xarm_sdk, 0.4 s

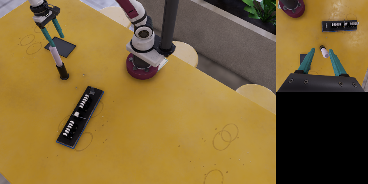R 276 -261 1027, 1 25 -97, 99 14 4, 50. Camera 673 495 1875, -41 -32 -85, -62 79 0
arm.set_servo_cartesian([275.8, -260.6, 1027.1, 177.5, -14.5, 98.8])
arm.set_gripper_position(532)

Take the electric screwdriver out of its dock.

arm.set_servo_cartesian([303.1, -278.1, 1017.5, 180.3, -0.7, 104.6])
